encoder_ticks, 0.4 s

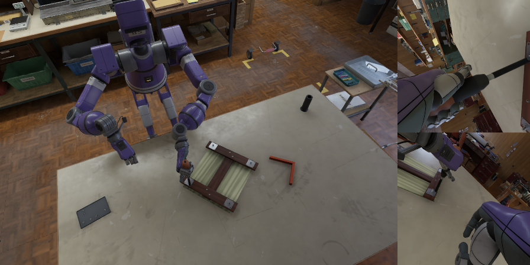R joints 75 48 -34 110 54 -82 20, 556 -208 172, 0 -1 -100, 94 34 0, 4, tips 17 33 106, 18 61 108, 7 43 74, -10 40 66. L joints 99 17 -79 72 4 -49 -7, 759 43 180, 80 50 -33, -50 86 9, 0, tips 66 -96 79, 21 -30 73, 5 -26 65, -11 -25 60. Torso joints 385. Base. Camera 1226 -67 1119, -59 18 -79, 35 93 -5
2906,2595,1660,3297,2664,1120,2274,4,17,33,106,18,61,108,7,43,74,-10,40,66,3179,2236,1151,2869,2094,1490,1963,0,66,-96,79,21,-30,73,5,-26,65,-11,-25,60,385,0,0,2048

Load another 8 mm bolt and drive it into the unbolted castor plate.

2906,2595,1660,3298,2664,1120,2275,4,18,32,107,18,61,108,6,42,74,-10,40,65,3180,2237,1152,2870,2099,1489,1960,0,64,-96,80,21,-30,69,6,-29,61,-11,-28,55,385,0,0,2048
